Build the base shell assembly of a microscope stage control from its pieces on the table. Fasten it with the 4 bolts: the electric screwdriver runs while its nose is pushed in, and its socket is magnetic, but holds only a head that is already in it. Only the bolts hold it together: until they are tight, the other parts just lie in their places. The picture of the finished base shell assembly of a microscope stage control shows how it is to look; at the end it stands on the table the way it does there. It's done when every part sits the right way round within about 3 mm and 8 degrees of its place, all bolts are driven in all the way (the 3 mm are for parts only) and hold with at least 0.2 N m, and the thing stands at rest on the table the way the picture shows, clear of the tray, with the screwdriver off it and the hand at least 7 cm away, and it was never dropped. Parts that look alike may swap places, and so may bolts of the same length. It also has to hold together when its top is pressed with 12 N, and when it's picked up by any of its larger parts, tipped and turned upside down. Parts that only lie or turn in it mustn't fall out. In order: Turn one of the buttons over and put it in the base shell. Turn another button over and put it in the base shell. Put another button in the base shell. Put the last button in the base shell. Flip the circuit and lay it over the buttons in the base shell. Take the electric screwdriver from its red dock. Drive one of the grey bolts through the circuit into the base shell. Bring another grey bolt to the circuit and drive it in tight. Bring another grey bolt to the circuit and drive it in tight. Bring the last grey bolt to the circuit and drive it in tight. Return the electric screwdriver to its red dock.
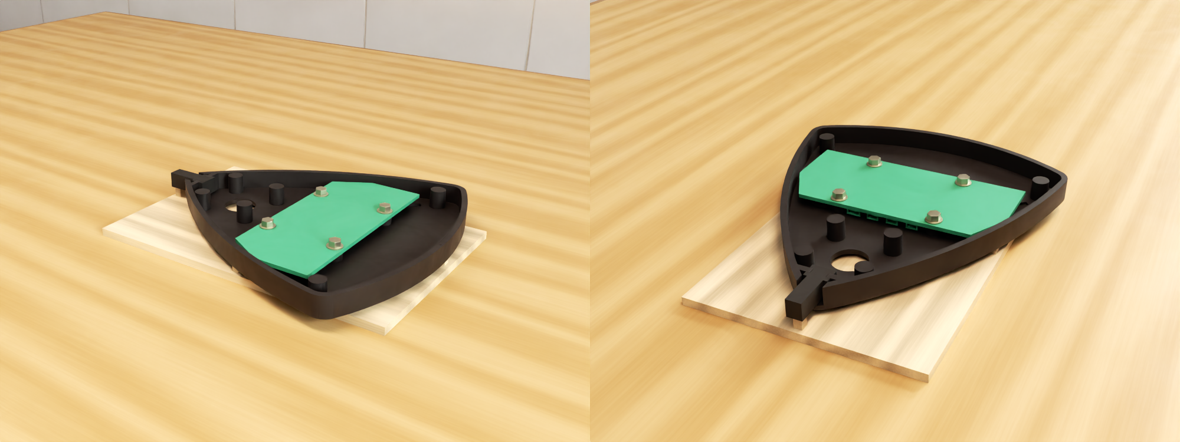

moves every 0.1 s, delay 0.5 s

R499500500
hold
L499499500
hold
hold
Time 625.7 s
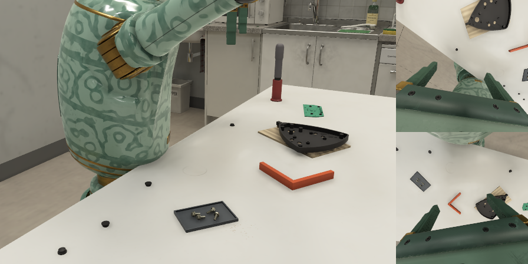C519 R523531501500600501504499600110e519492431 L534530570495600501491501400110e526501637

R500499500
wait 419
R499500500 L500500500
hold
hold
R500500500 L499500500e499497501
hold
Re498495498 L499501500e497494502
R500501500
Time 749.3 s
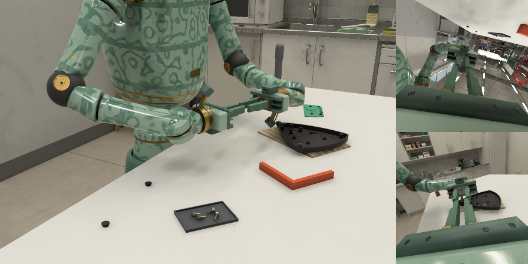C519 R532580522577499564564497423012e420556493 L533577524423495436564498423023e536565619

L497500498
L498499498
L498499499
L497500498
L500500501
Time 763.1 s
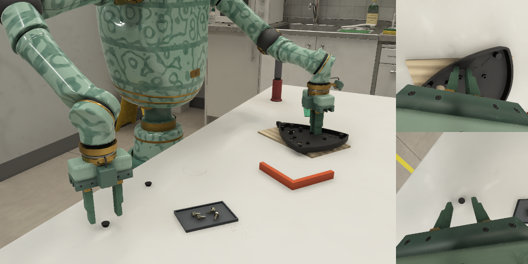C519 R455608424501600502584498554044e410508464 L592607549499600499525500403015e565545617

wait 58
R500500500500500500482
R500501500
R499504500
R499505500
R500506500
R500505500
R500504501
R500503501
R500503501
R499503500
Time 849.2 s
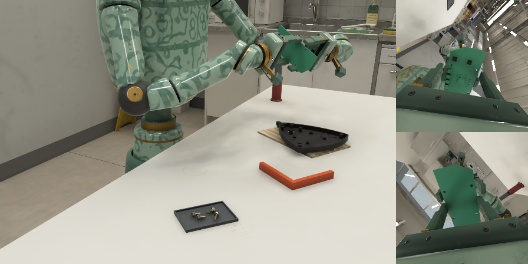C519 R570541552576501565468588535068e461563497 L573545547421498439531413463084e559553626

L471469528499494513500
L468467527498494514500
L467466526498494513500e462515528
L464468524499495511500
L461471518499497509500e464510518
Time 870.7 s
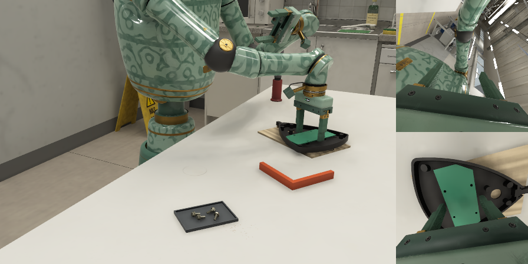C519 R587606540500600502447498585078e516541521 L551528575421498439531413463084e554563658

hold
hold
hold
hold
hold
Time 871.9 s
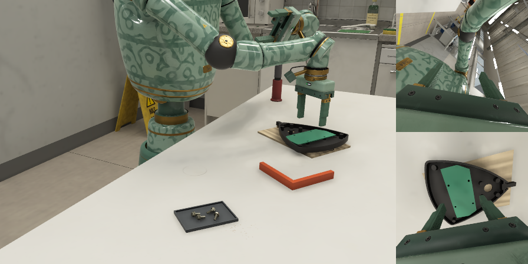C519 R587595539500600501447499585078e515538515 L551528574421498439531412463084e552563655

hold
hold
hold
R500499500
hold
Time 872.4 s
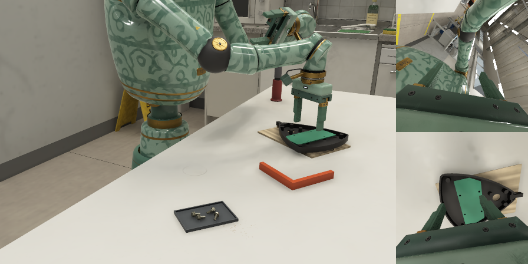C519 R583595531500600502447498585078e512538508 L546528565421498438531413463084e548563649

hold
hold
hold
hold
hold
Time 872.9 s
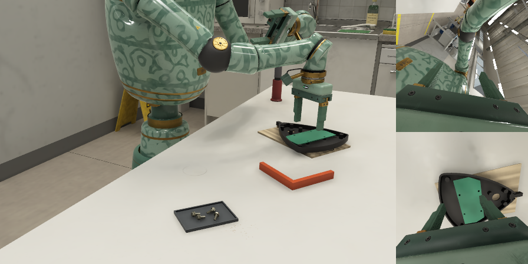C519 R583595531500600502447498585078e512538508 L546528565421498438531413463084e548563649

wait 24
L501501503499499498500
L505505508499497494500
L511510517498493487495
L516514527496490481500e490501526
L519517534496488477492
L521519537498487475500e481500533
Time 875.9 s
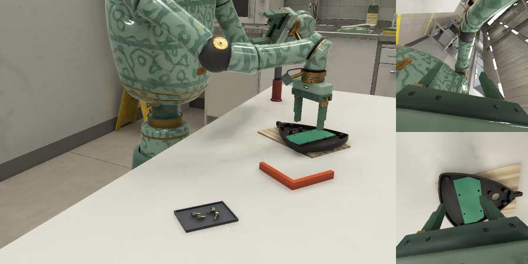C519 R583595531500600502447498585078e512538508 L546528565421498438531413463084e548563649

L521518540501488475495
L521517542504489476500e481495532
L520516543507491478497
L519514545510493479500e489489532
L519512546513495481500
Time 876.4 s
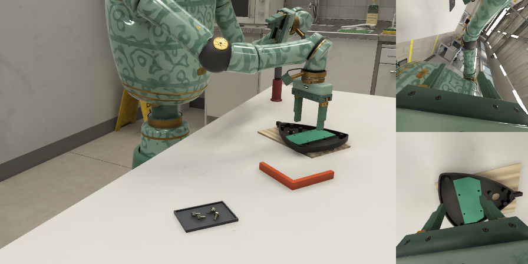C519 R583595531500600502447498585078e512538508 L554535578436517425507404472074e542563664

L518509547517497482500e502477537
L516507549520501483500
L515506550522503485500e510465537
L514504550524506486503
L513502551525508487500e511458532
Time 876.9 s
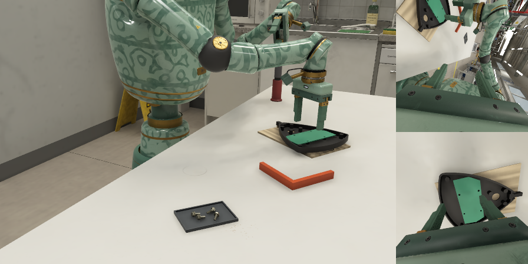C519 R583595531500600502447498585078e512538508 L565544602464548420473413459066e535558682

L512500551525509488500
L512499549526511489495
L511498547526512490500e508451524
L510496545525512490500e504455520
L508495537521511492500e501465514
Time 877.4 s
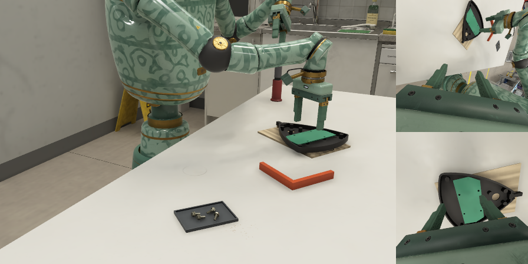C519 R583595531500600502447498585078e512538508 L574547629481583448448446434069e539539701

L506496526515509495500
L503498516509505497500e500485505
L501499507
hold
hold
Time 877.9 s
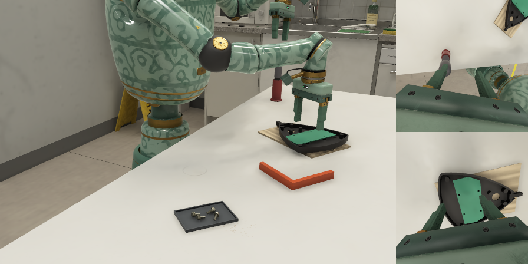C519 R583595531500600502447498585078e512538508 L580546654494600492427490432064e541517712

hold
hold
hold
hold
hold
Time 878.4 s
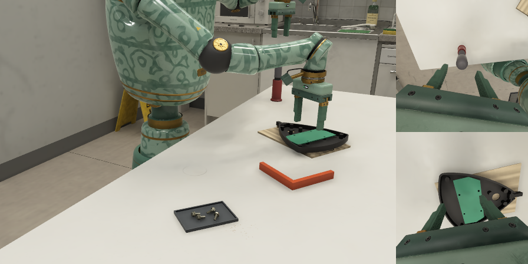C519 R583595531500600502447498585078e512539508 L582545660497600504423500436064e541513714

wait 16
L499500500
L499504500
L500510500
L501519500
L500528500
L500535501e488528493
L500538501500500499492
L500535500
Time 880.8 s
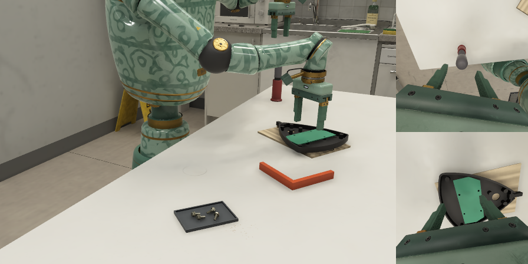C519 R583595531500600502447498585078e512539508 L582547660497600504423500436064e541515713

L499529499500500500496e488527489
L499518499
L499510499
hold
L500500500
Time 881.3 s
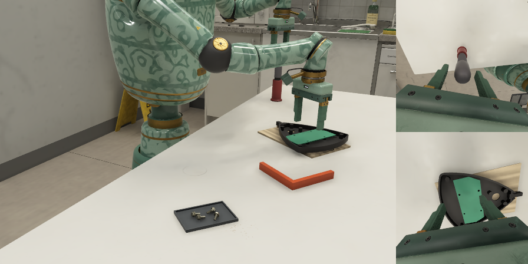C519 R583595531500600502447498585078e512538508 L582564660497600504423500436056e534529710

hold
hold
L499500500500500500460
L499500500500500500460
L500500500500500500460
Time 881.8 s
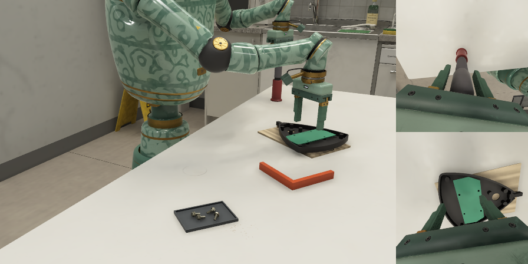C519 R583595531500600502447498585078e512538508 L582571660497600504423500436052e532534707

L499500500500500500490
L499500500500500500490
L499500500500500500490
hold
hold
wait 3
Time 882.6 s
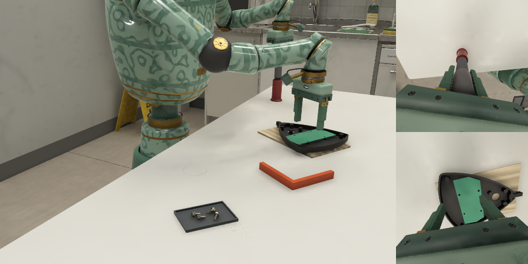C519 R583595531500600502447498585078e512538508 L582571660498600504423501436035e532534707

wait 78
R500499500500500500497
R496499497500503500500 L500495500
R491500491499509500486 L500487500
R484500481499517501500 L500474501
R476500470499526501490 L500460501
R471500464499532501500 L499455498499502500500e515467510
R469501461498535502489 L499456493498504500500
R469501461498536502500 L499467484495509500500
R469500461497536501489 L498482472491517501500
R467500459497536501500 L497494460486524501500
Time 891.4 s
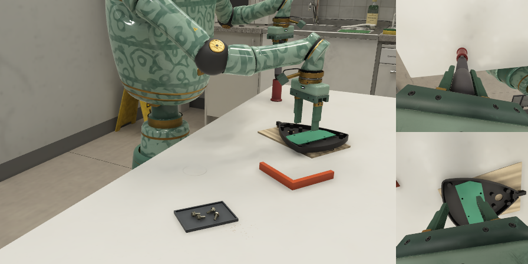C519 R578595525499600500464499593054e505541501 L582564660497600504423500436035e536524711

R467499458497535501493 L495503453484528501500e517515487
R467499459497536501500 L495507449484528500500
R468499461496536501495 L497507447486525499500e524517479
R467500460496536501500 L498505447488521499500
R468499460496535500500 L499503448490517499500e529522468
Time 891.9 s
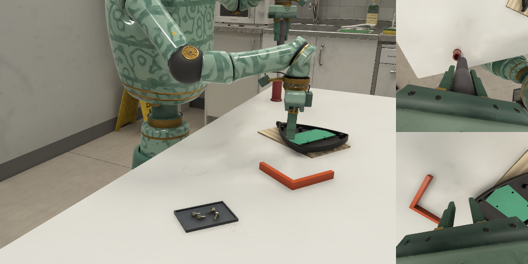C519 R562595502497600497529503596032e489541486 L582548651496600494412494453035e545516711

R468499460495535499500 L501502449493513498500
R467501460495536499500 L503502449496510497500
R467501460495536499500 L505501450499507497500e528520451
R468501461495535499500 L506500449501503497500
R468500461494535499500 L506500449503500496500
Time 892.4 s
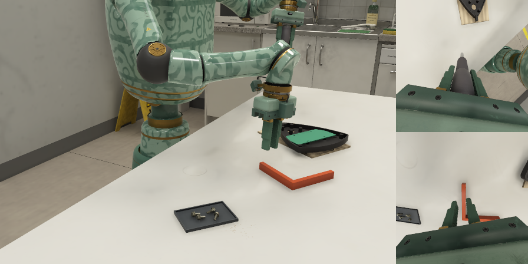C519 R543595479493600494583509555020e472537475 L580552624487596474401487499035e559526698

R466500460494535498500 L506499450505498496500
R466500459493535498500e476491495 L506497451506496497500e522497444
R467500460493535498500 L506495451507495497500
R473502466494530498500 L507496452509493496500
R480507474495524498500 L508496453510492496500
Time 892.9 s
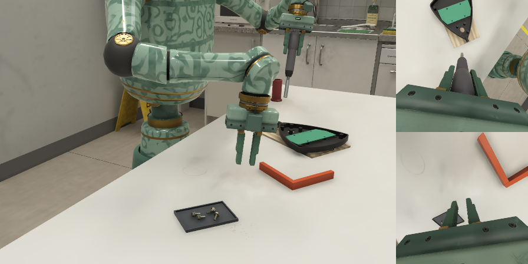C519 R524595456490599490599509490020e457531469 L583554596488596474401491513035e574534671

R487514484497515499500 L508495454510491497500
R493519492498507500500 L508494455510491497500e502478441
R497519498499502500500 L506495462509493497500
R499514500 L504496473506495497500
R500507501 L503496486503497498500
